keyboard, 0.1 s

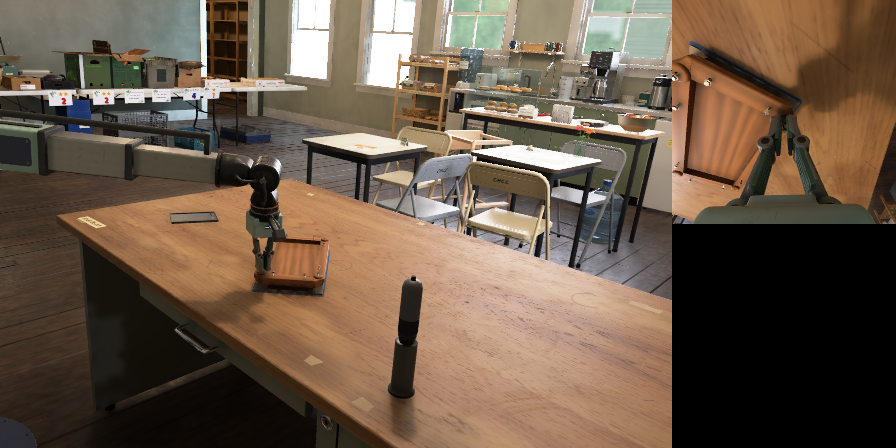R -144 512 1242, -2 99 12, -87 4 -49, 6. Base. Camera 578, 2 31 95, 100 -6 0

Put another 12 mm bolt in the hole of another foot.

> r1 x6
